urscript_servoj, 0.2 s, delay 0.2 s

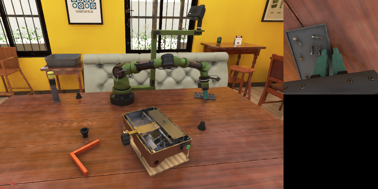R joints -59 71 61 65 -91 78 -151, 44 593 19, 8 19 -98, 92 -39 0, 14. Camera 1075 -5 535, -90 12 -42, 13 99 1
servoj([-1.0364, 1.2401, 1.0644, 1.1336, -1.5925, 1.3573, -2.6279])
rq_move(216)

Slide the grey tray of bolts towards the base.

servoj([-1.0299, 1.2369, 1.0653, 1.1433, -1.5919, 1.3546, -2.6247])
rq_move(254)
